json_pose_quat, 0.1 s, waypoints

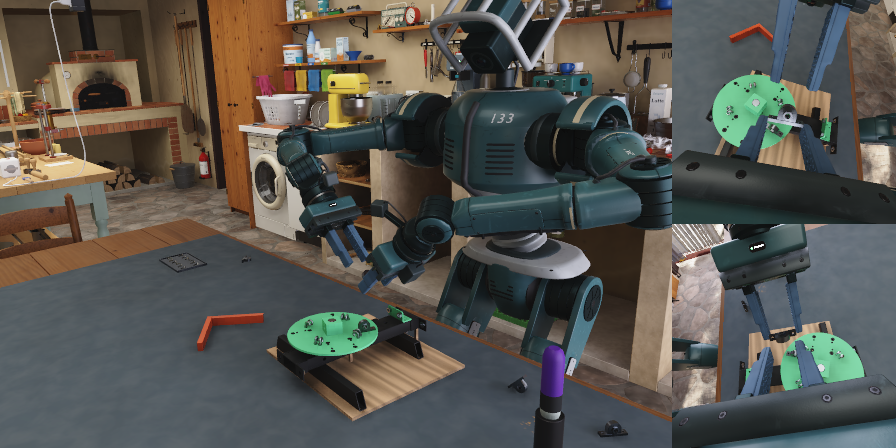R 439 -35 225, 0 71 -71, 100 -1 -1, 30. L 439 20 189, 0 -70 -71, -100 1 0, 43. Base. Camera 1096 737 584, -60 -75 -28, -77 63 -5
{"right": {"position": [0.439, -0.035, 0.225], "rotation": [0.272, -0.658, -0.649, -0.268], "gripper": 0.030}, "left": {"position": [0.439, 0.020, 0.189], "rotation": [0.269, 0.651, -0.656, 0.270], "gripper": 0.043}, "base": [0.000, 0.000, 0.000]}

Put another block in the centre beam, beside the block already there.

{"right": {"position": [0.439, -0.035, 0.223], "rotation": [0.272, -0.658, -0.649, -0.267]}, "left": {"rotation": [0.264, 0.655, -0.656, 0.265], "gripper": 0.033}}
